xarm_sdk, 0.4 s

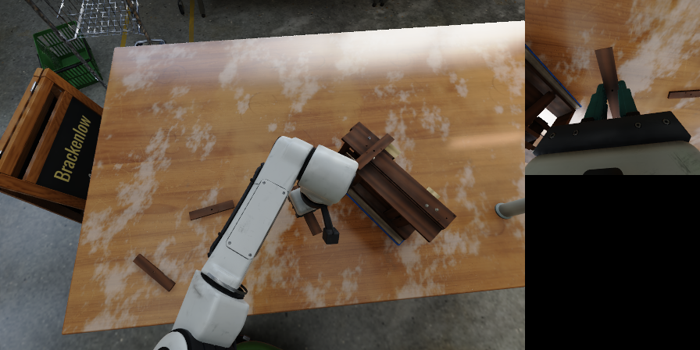R 672 163 117, 1 0 -100, -68 73 -1, 23. Base. Head 20 68. Camera 496 215 706, 35 13 -93, 34 -94 0
arm.set_servo_cartesian([672.1, 163.5, 117.1, -179.7, 0.2, -137.2])
arm.set_gripper_position(210)
base.move(0.0, 0.0, 0.0)
head.move(20.0, 68.1)

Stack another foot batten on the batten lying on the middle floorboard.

arm.set_servo_cartesian([723.0, 133.1, 178.4, -179.6, -0.1, -157.0])
arm.set_gripper_position(1)
base.move(0.0, 0.1, 0.0)
